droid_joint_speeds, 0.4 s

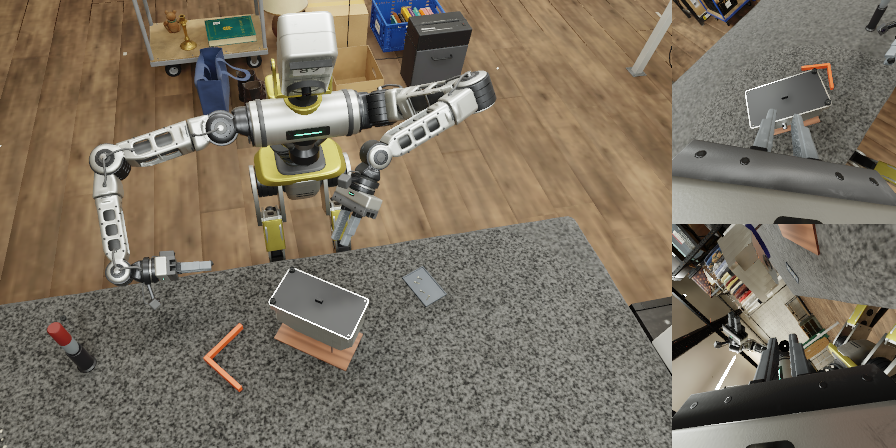R joints 43 84 -69 87 -8 83 0, 356 -315 186, 2 99 -12, -42 -10 -90, 15. L joints 136 36 -116 122 -91 40 24, 441 17 337, 53 -48 -70, -83 -45 -32, 22. Torso joints 377. Base. Camera 1125 -171 1316, -59 15 -79, 21 98 3

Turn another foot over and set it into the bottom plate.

[-0.12, -0.02, -0.04, 0.35, 0.50, -0.32, 0.26, 0.91, -0.13, 0.01, 0.05, 0.19, -0.30, -0.32, 0.90, 0.77, -0.001, 0.000, 0.000, 0.000]
